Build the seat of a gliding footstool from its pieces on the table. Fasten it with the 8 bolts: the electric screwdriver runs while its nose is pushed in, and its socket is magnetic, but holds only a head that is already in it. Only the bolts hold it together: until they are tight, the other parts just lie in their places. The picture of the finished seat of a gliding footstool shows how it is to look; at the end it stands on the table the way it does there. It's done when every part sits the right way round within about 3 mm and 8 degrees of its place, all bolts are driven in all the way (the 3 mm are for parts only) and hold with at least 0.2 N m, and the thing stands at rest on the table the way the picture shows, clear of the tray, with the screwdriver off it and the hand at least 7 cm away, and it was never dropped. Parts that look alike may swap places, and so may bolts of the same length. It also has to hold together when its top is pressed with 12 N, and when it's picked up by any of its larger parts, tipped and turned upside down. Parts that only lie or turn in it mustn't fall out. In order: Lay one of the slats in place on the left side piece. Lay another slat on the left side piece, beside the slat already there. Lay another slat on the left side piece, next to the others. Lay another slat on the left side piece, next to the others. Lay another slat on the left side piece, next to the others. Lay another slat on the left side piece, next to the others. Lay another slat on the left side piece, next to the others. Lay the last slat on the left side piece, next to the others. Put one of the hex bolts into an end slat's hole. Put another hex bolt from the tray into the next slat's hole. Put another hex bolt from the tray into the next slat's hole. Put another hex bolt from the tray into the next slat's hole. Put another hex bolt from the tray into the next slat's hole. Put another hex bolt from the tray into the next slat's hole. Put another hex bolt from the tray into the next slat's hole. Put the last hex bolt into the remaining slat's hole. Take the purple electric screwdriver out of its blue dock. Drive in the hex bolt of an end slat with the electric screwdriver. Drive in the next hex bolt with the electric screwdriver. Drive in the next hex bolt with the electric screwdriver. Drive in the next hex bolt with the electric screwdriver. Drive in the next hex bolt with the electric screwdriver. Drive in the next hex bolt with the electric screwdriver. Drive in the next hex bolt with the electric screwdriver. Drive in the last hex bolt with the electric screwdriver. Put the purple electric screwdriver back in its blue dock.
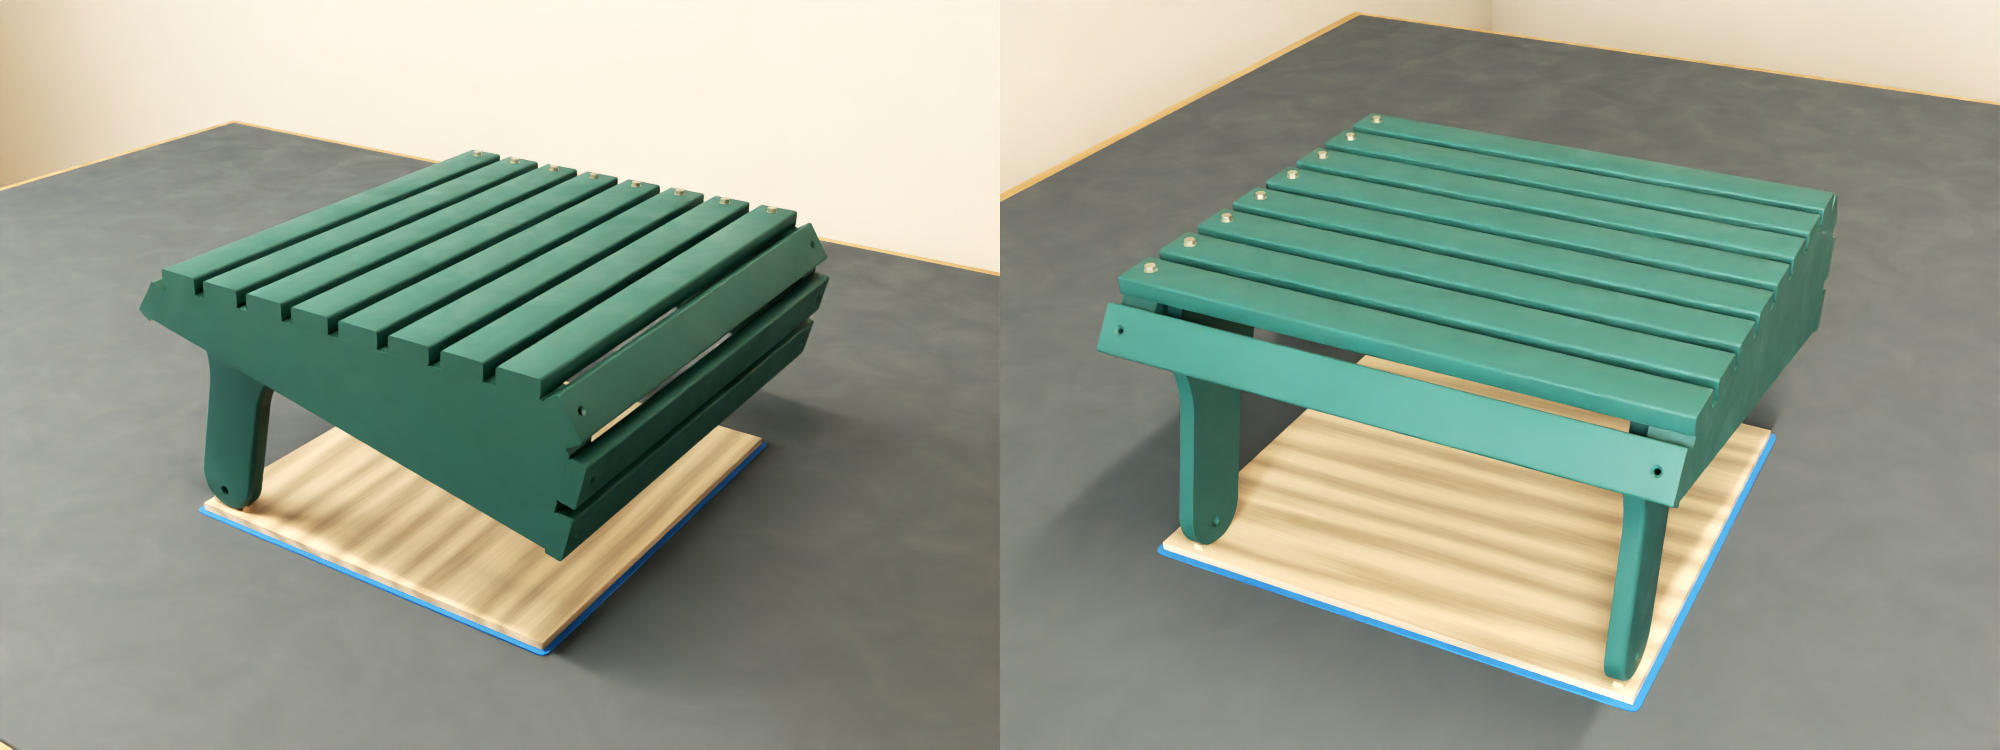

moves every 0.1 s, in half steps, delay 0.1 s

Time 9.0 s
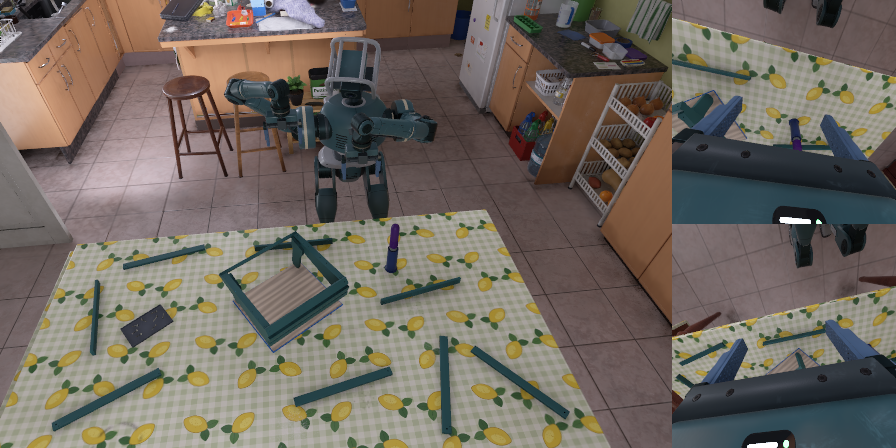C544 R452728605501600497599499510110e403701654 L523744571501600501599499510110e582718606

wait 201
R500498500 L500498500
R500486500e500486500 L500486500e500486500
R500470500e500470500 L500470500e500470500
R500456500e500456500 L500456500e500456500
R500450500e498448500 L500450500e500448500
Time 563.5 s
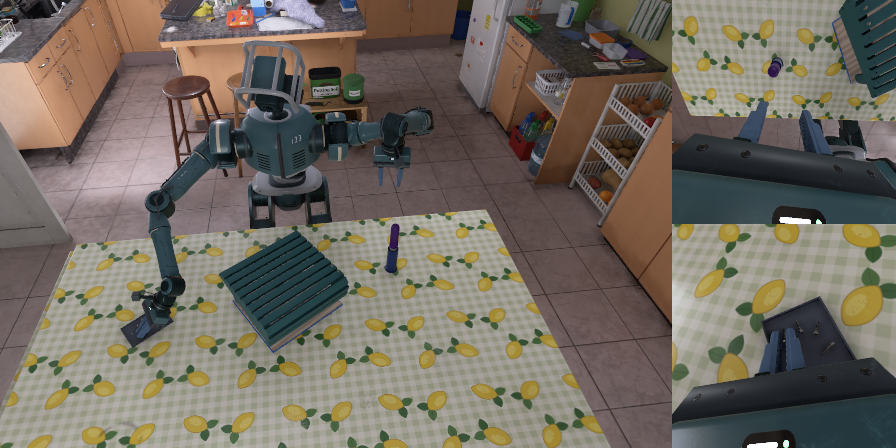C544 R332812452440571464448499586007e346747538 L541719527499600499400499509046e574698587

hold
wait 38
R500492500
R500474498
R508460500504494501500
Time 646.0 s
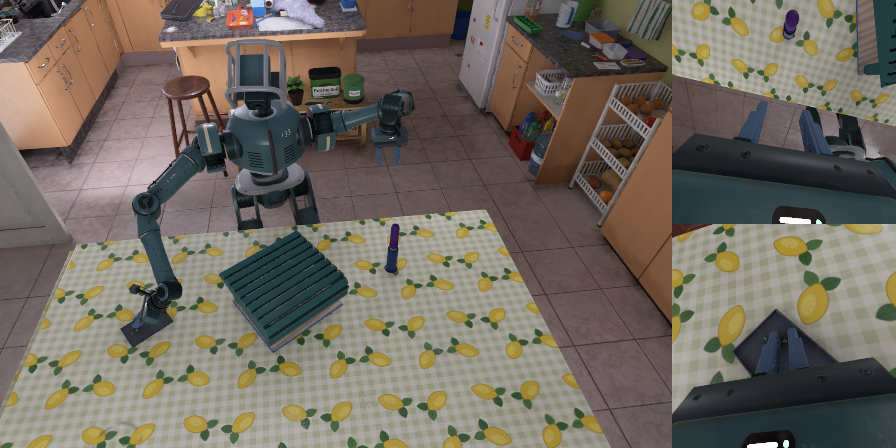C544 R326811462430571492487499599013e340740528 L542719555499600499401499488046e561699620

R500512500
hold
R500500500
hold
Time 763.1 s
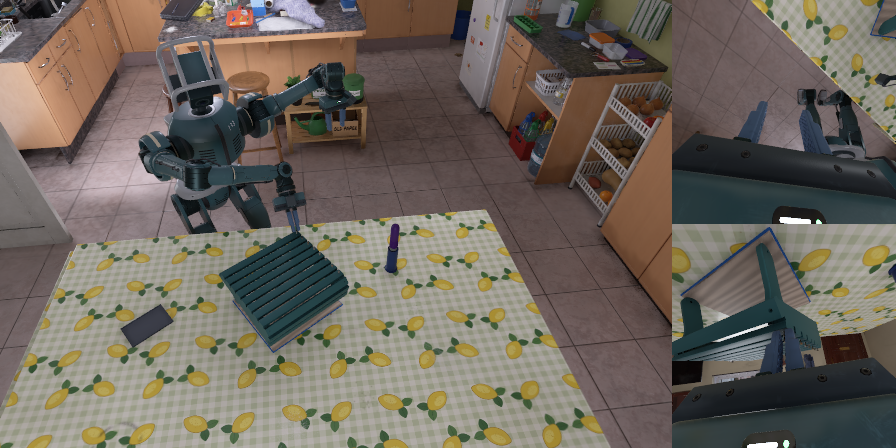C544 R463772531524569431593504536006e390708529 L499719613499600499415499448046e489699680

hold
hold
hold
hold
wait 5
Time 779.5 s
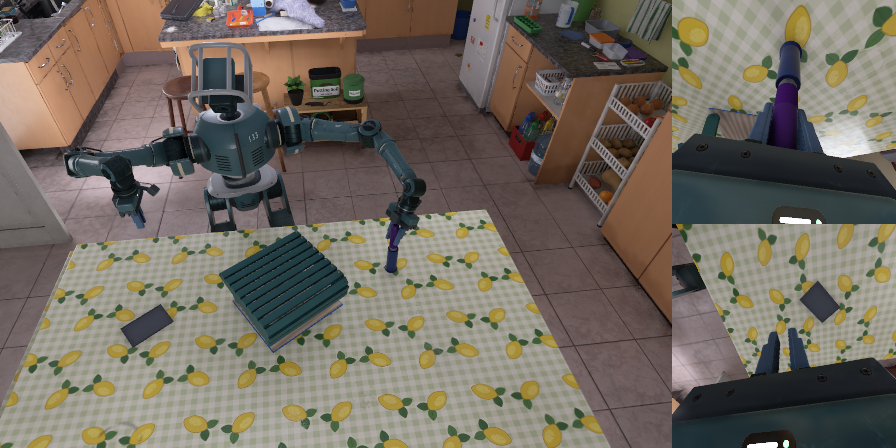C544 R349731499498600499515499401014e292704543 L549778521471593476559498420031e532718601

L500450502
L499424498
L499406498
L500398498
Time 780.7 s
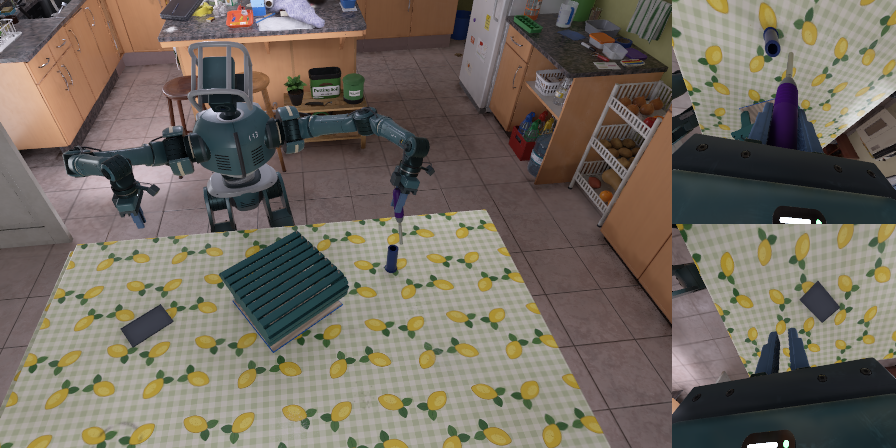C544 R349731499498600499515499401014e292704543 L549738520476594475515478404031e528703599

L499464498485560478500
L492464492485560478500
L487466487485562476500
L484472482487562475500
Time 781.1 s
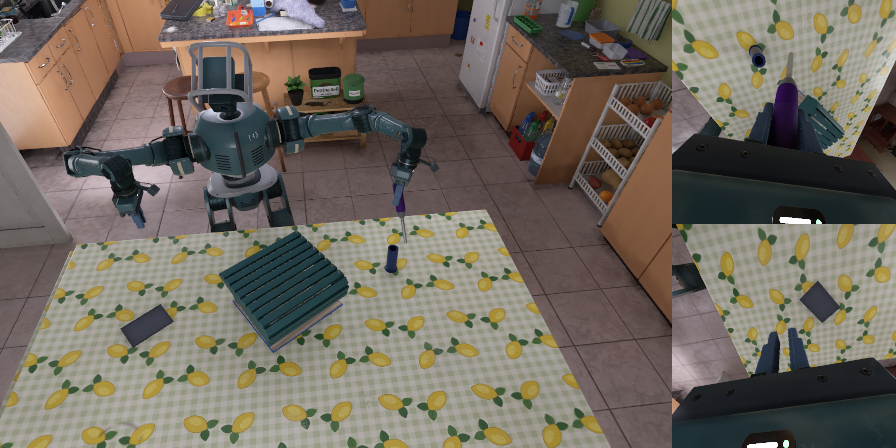C544 R349731499498600499515499401014e292704543 L548730519481595474466469411031e527701598

L482478479489562475500e486484489
L477482476489562475500
L475486476489562475500
L475490476489562475500
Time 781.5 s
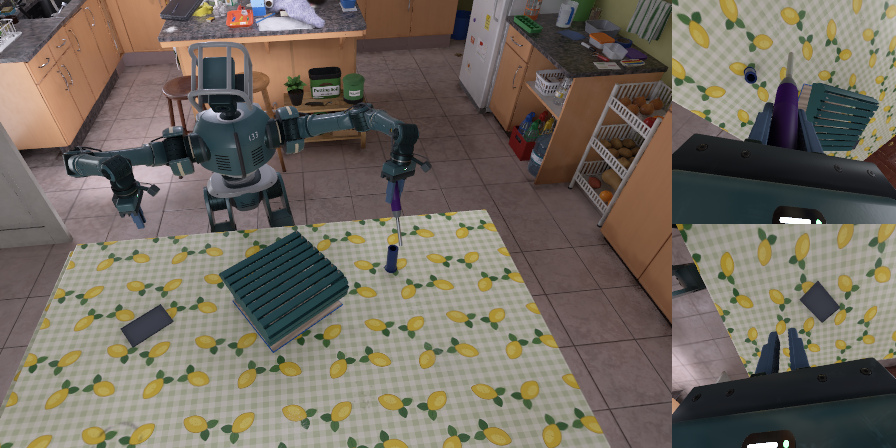C544 R349731499498600499515499401014e292704543 L543725514487595473424473441031e524698596

L475494476491562475500
L475496476493562476500
L473496475493562476500
L473496475493562476500
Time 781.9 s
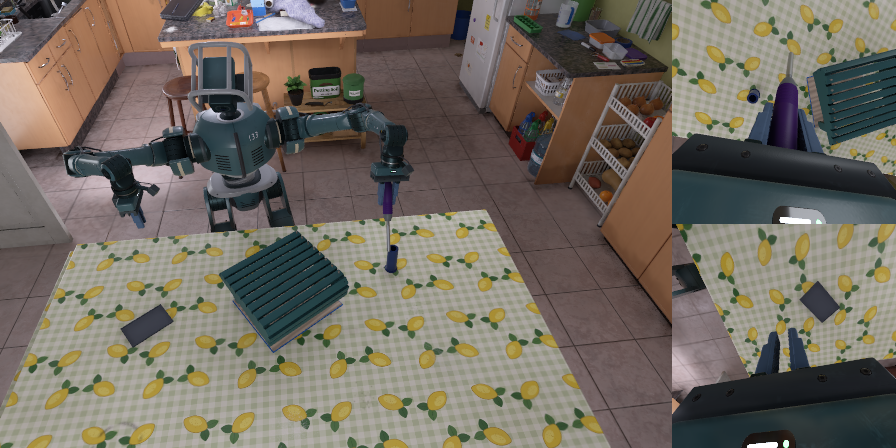C544 R349731499498600499515499401014e292704543 L537724509492596472402487485031e523697593

L473498475496562474500
L473498473496562474500
L471498473498562475500
L473498473498562475500e482492481
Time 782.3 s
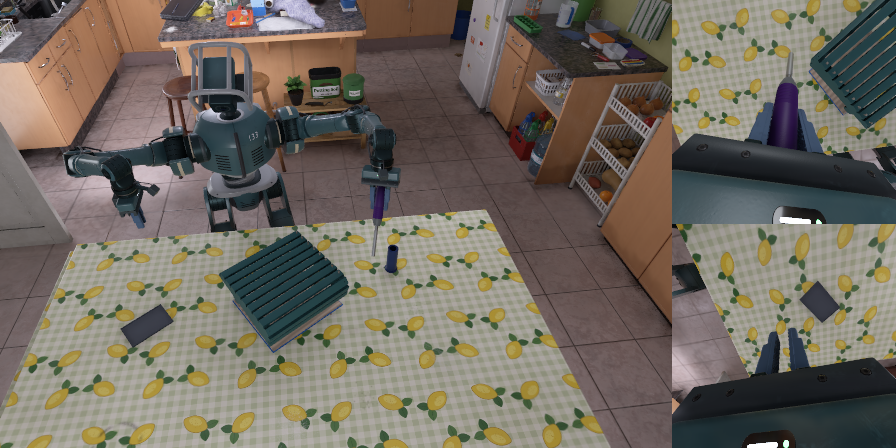C544 R349731499498600499515499401014e292704543 L531724504497596471405507532031e521697590

L473496473498562473500
L473496475500562473500
L472496477502562474500
L472498477502562474500
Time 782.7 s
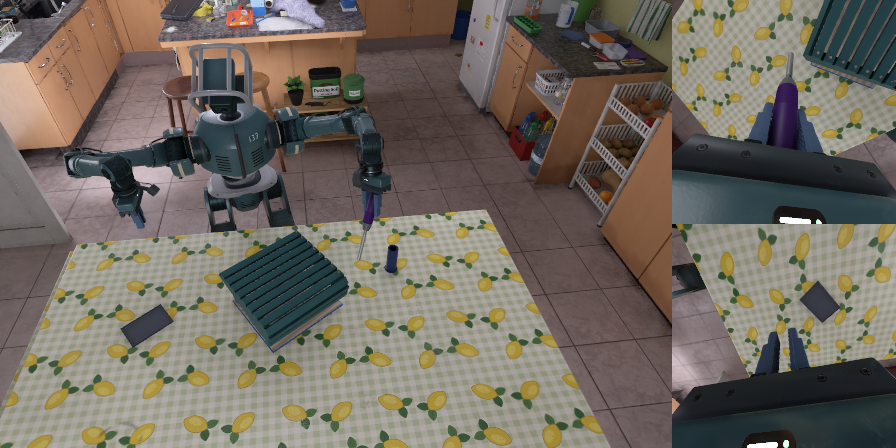C544 R349731499498600499515499401014e292704543 L525724499503596471434523571031e517695586

L473498475502562474500
L473498475504562474500
L475498476506562475500
L475498476506562475500
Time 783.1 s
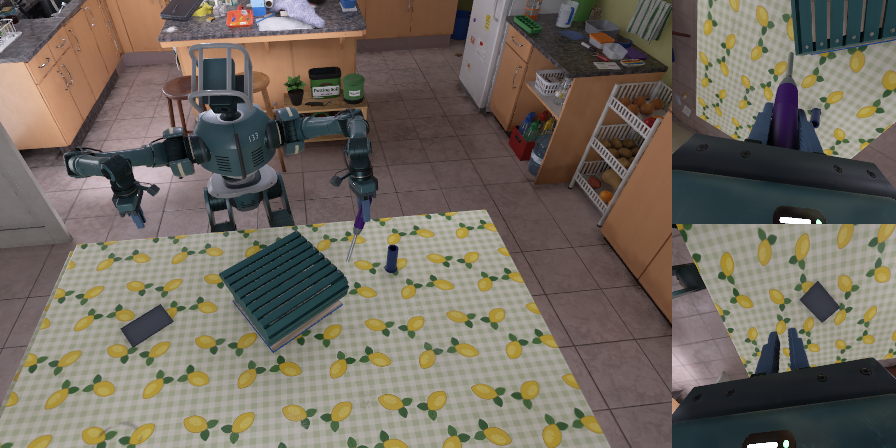C544 R349731499498600499515499401014e292704543 L520724494508595471479530593031e514695581

L473498475506562473500
L473498475506560473500
L473500475508560473500
L475500476510562474500
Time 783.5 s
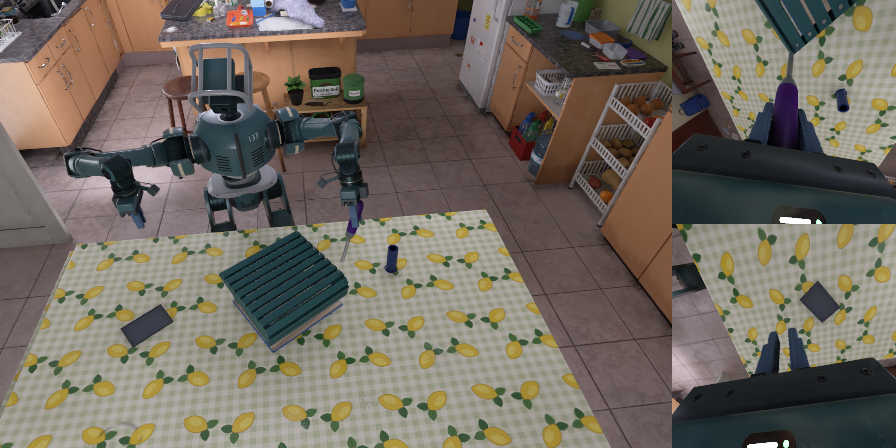C544 R349731499498600499515499401014e292704543 L514725489514595471529524593031e509695576

L477500476510562474500
L475500476511560472500e474492480
L473504475510552476500
L471512475507530487500
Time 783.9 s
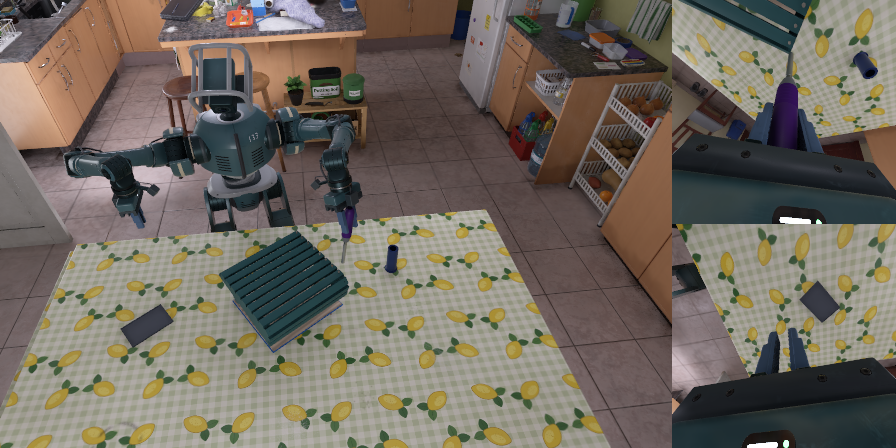C544 R349731499498600499515499401014e292704543 L510725483520593470571507570031e503694571

L476524478503512495500
L489532487
L499528498
hold
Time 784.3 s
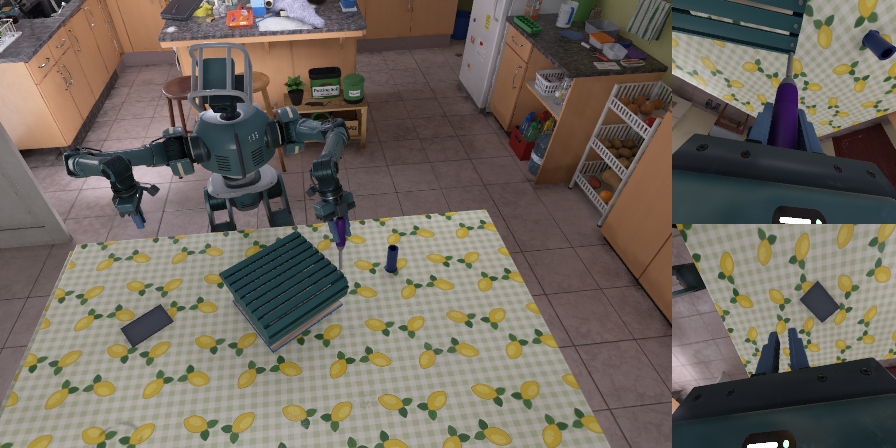C544 R349731499498600499515499401014e292704543 L505730479522593470581499559031e500696567

hold
L498498500
hold
hold
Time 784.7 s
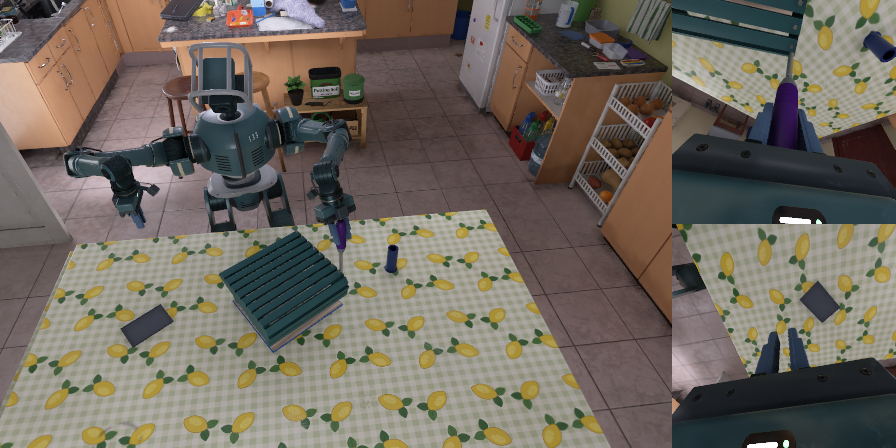C544 R349731499498600499515499401014e292704543 L505732479522593470581500559031e501697568

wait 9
L500498502
L497498505
L494500509
L492502508
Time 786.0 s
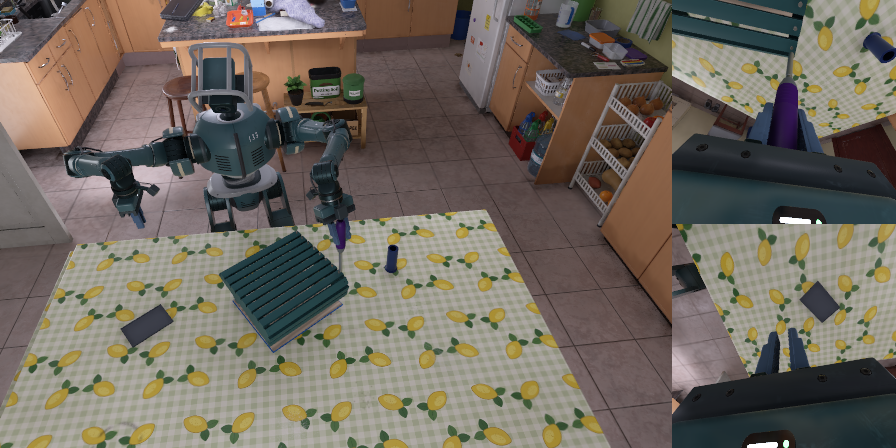C544 R349731499498600499515499401014e292704543 L505732479522593470581500559031e501697568

L492502506
L495502505
L495504503
L498506501
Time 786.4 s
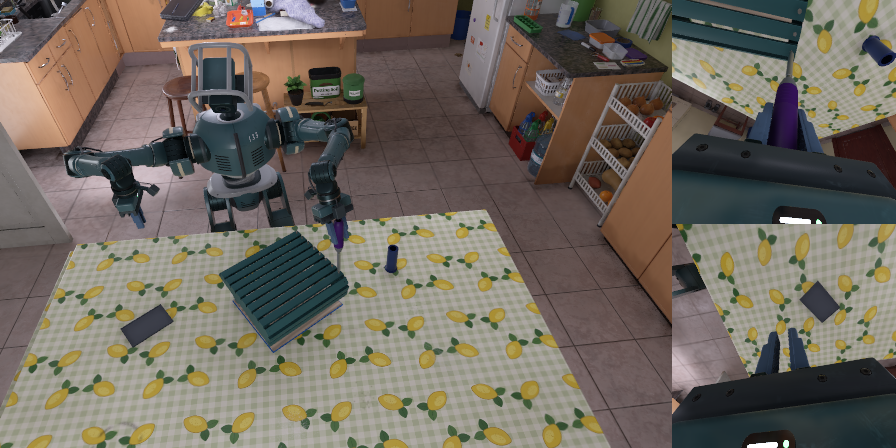C544 R349731499498600499515499401014e292704543 L503733481522593470581500559031e503697569

L498506501
L498504501
L500504502
L500506500
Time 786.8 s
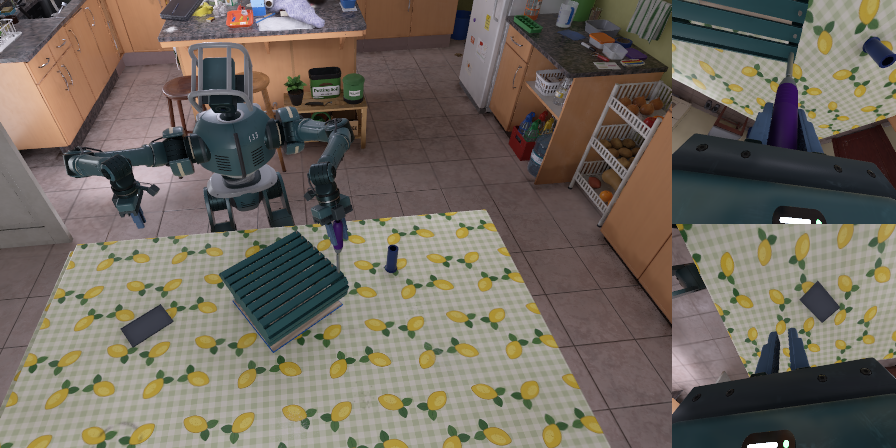C544 R349731499498600499515499401014e292704543 L503734481522593470581500559031e503697569

L500498500
hold
hold
hold
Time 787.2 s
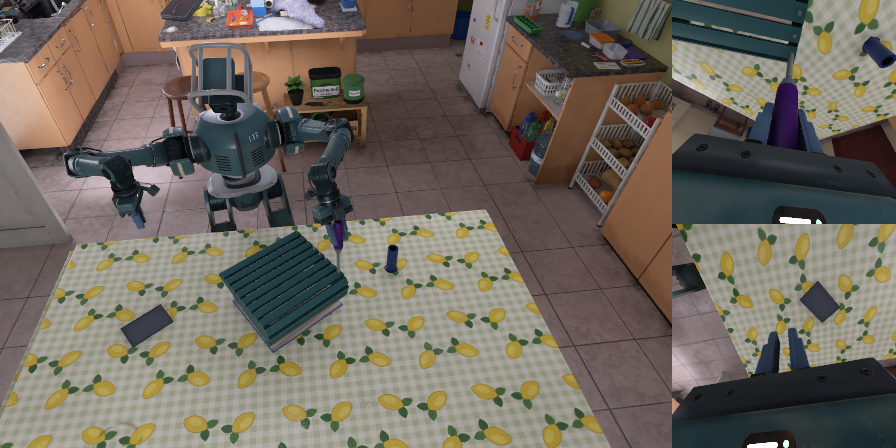C544 R349731499498600499515499401014e292704543 L503734481522593470581500559031e503697569

hold
hold
hold
hold
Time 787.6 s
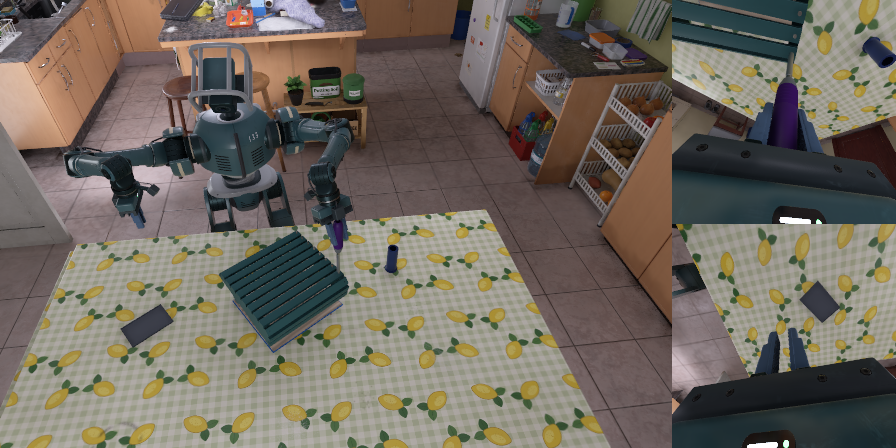C544 R349731499498600499515499401014e292704543 L503734481522593470581500559031e503697569

L500500502
L500506502
L500510502
L500514500
hold
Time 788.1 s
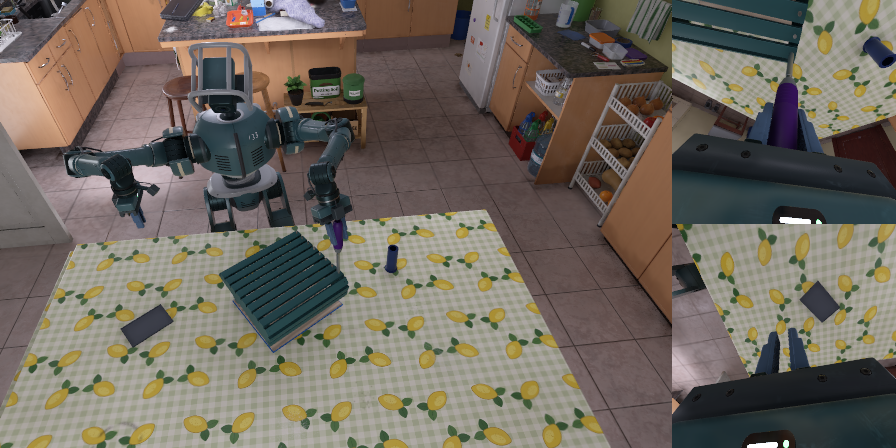C544 R349731499498600499515499401014e292704543 L503734481522593470581500559031e504697570

L500512500
L500514498
hold
hold
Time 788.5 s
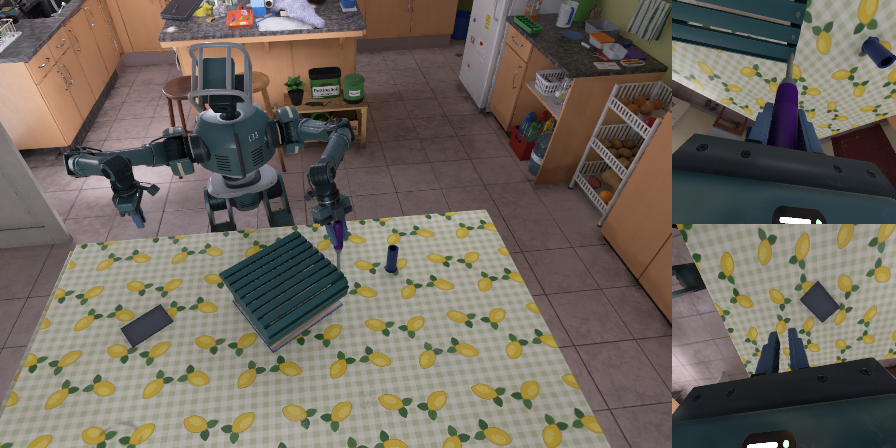C544 R349731499498600499515499401014e292704543 L503735481523593470581499559031e504697570

L499514498
L498514500
hold
L498512500
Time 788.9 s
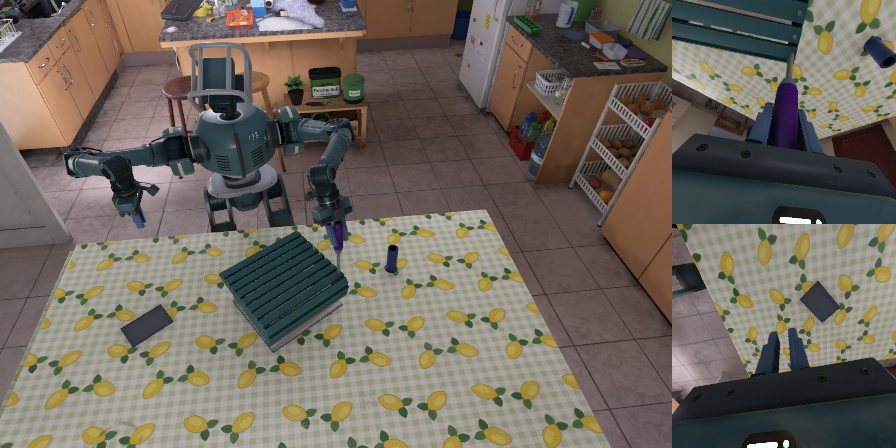C544 R349731499498600499515499401014e292704543 L503735481523592470581500559031e504697570

hold
L498514500
hold
L500514500
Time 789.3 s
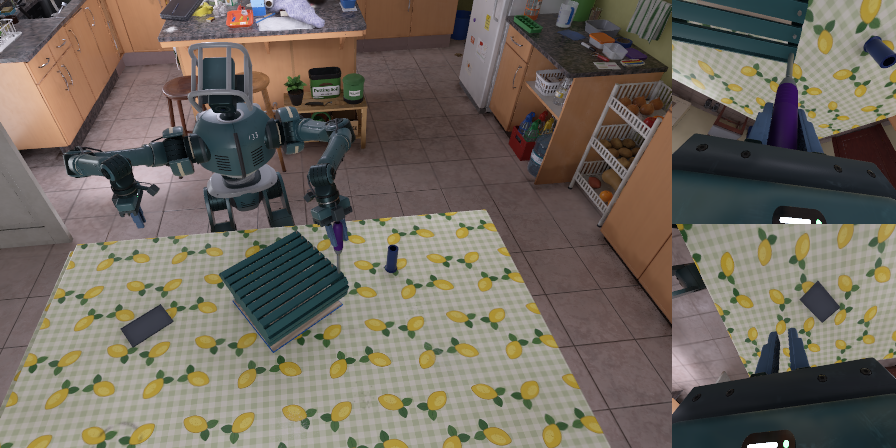C544 R349731499498600499515499401014e292704543 L503736481523592469581499559031e504697570

L500514500
hold
hold
L498516500
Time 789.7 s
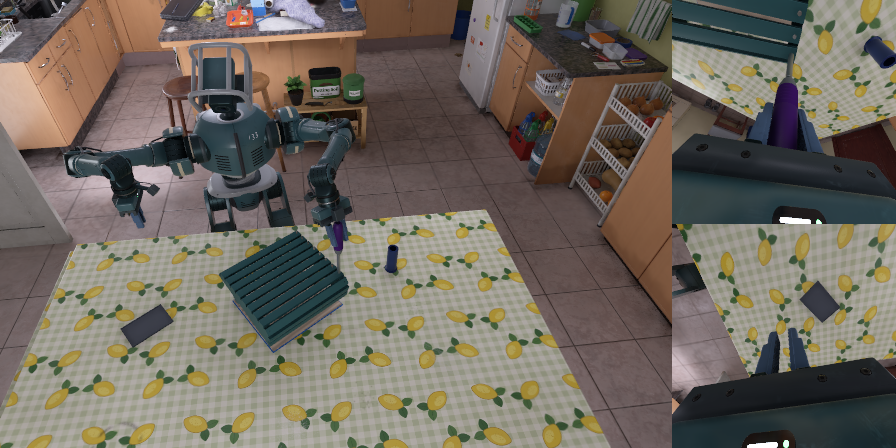C544 R349731499498600499515499401014e292704543 L503736481523592469581499559031e504698570

hold
hold
hold
L500514500
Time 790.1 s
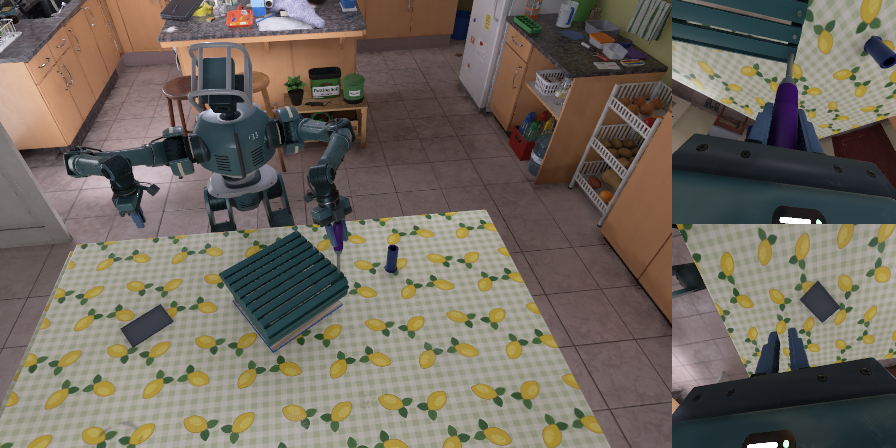C544 R349731499498600499515499401014e292704543 L503736481523592469581499559031e504698570

hold
hold
Le509540488
hold
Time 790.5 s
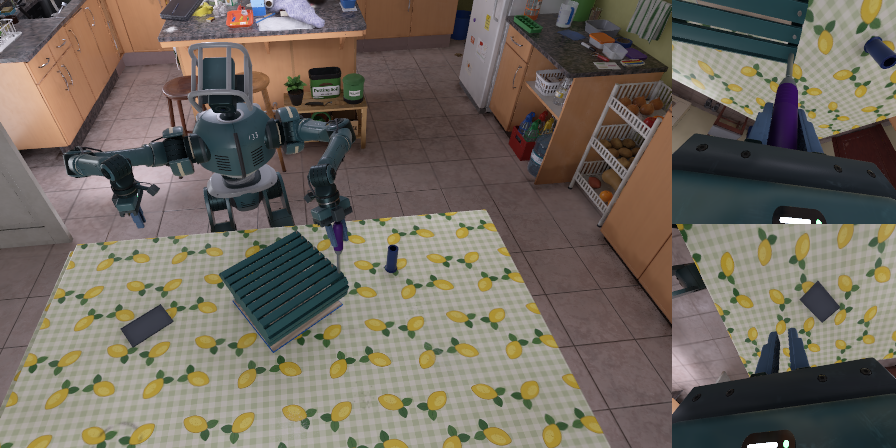C544 R349731499498600499515499401014e292704543 L503736481523592469581500559031e505698570

hold
L500514500
hold
hold
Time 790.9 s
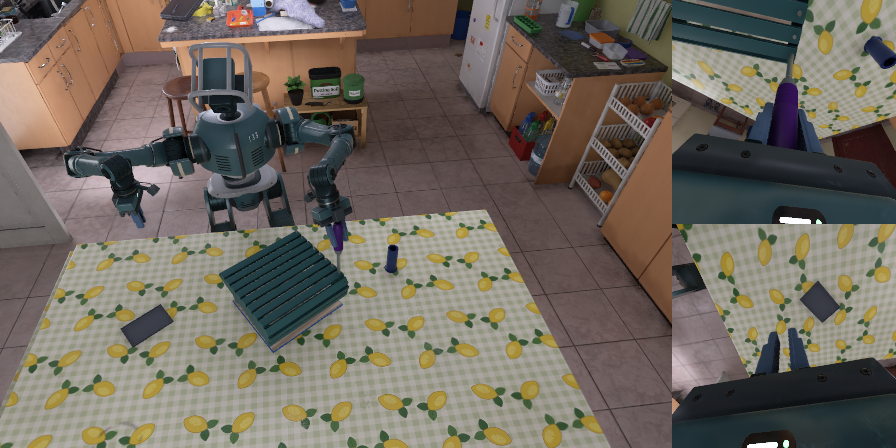C544 R349731499498600499515499401014e292704543 L503736481523592469581500559031e506702569

L500516500
hold
hold
hold
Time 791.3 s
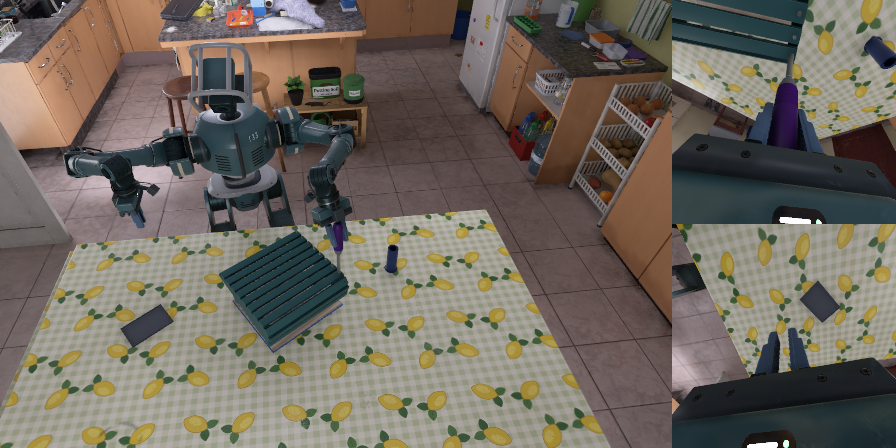C544 R349731499498600499515499401014e292704543 L503736481523592469581500559031e506702569

L498516500
hold
hold
hold
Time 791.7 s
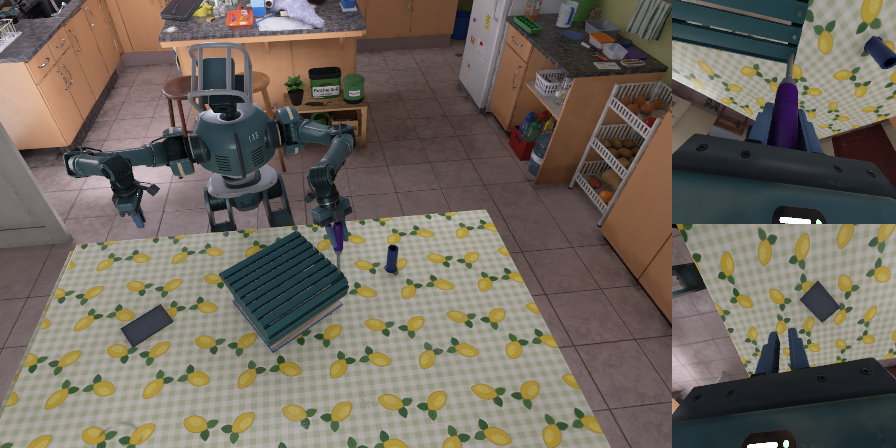C544 R349731499498600499515499401014e292704543 L503736481523592469581499559031e506702569

L500516498
hold
hold
L498516500
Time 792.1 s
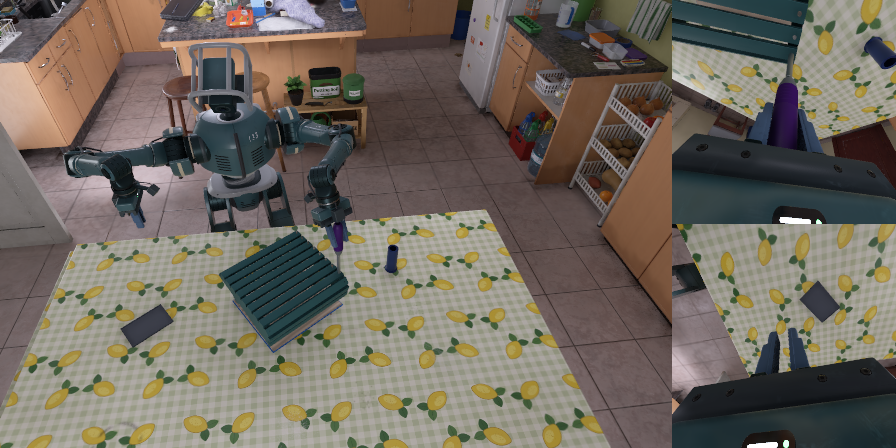C544 R349731499498600499515499401014e292704543 L503737481523592469581500559031e506702569

hold
hold
hold
L500516500
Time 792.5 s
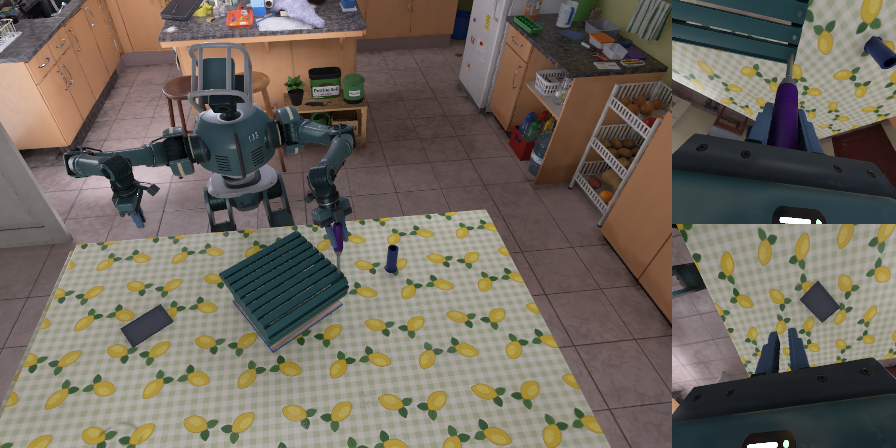C544 R349731499498600499515499401014e292704543 L503737481523592469581499559031e506702569

hold
hold
hold
hold
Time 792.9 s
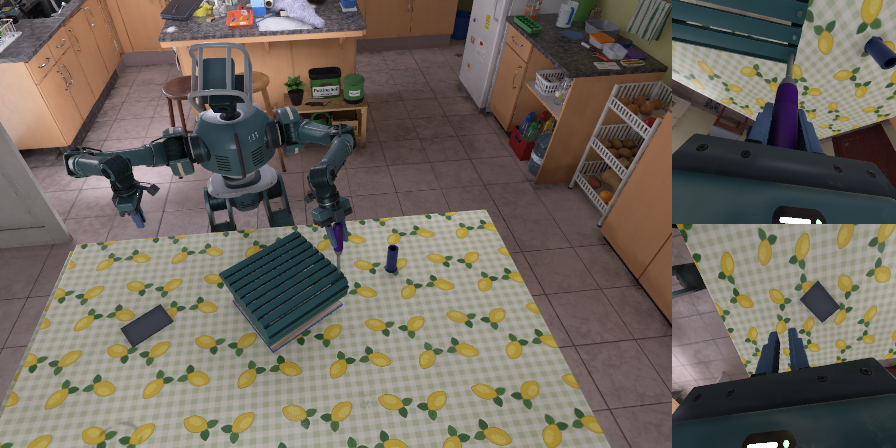C544 R349731499498600499515499401014e292704543 L503737481523592469581500559031e506702569

L498516500
hold
hold
L500516500
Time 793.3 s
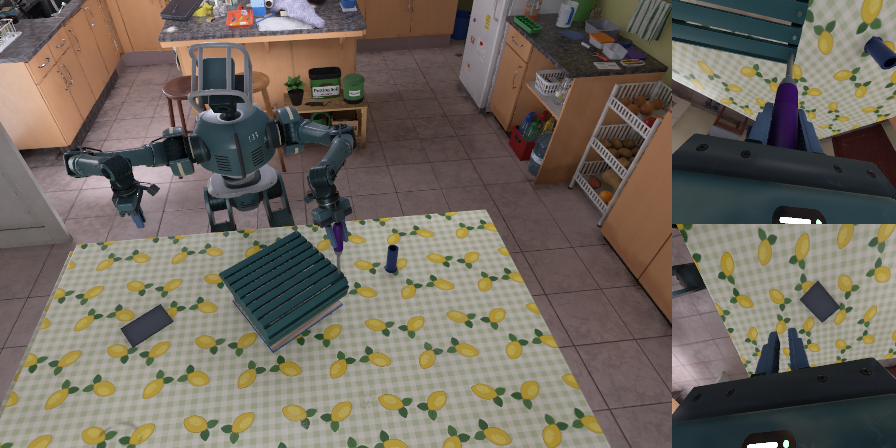C544 R349731499498600499515499401014e292704543 L503737481523592469581499559031e506702569

hold
hold
hold
L498516500
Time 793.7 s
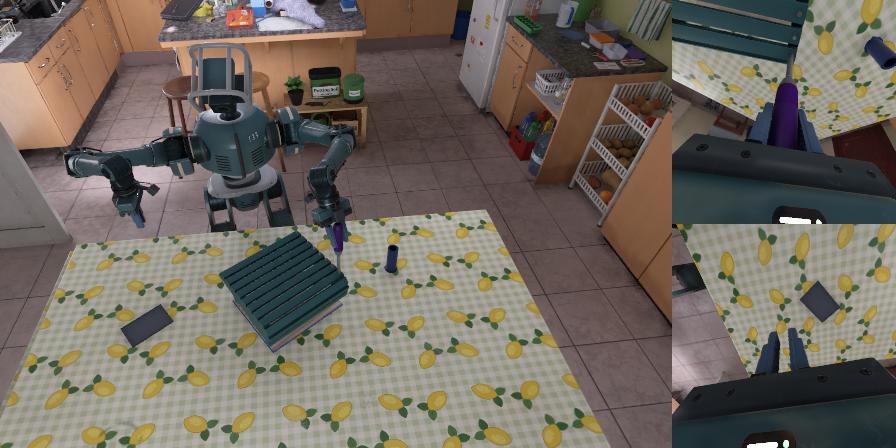C544 R349731499498600499515499401014e292704543 L503737481523592469581500559031e506703569

hold
hold
hold
L500516500e504530491
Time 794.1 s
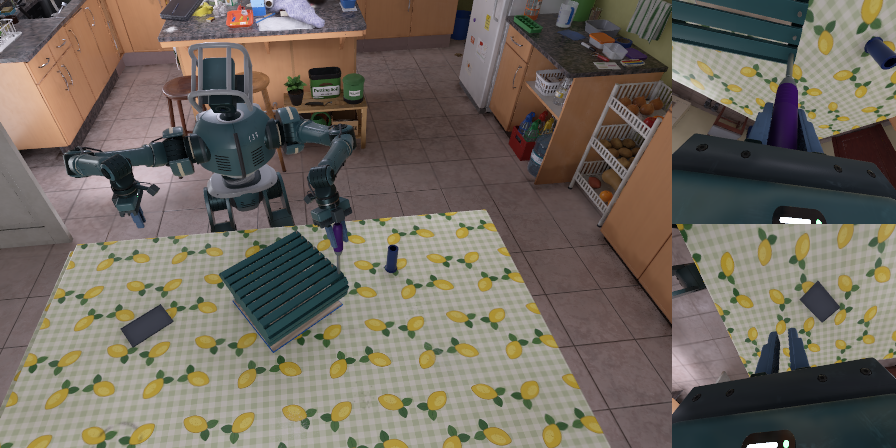C544 R349731499498600499515499401014e292704543 L503737481523592469581499559031e506703569

hold
L500516500503502503500
hold
hold
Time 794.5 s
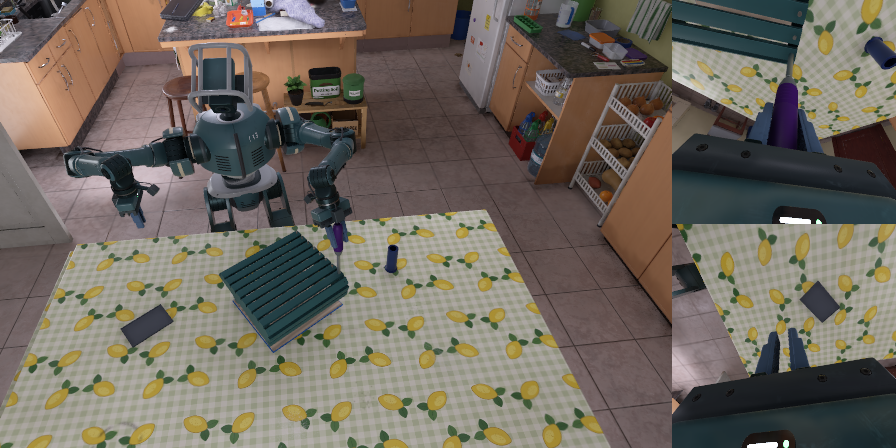C544 R349731499498600499515499401014e292704543 L503737481523592469581499559031e506706568

hold
hold
hold
hold
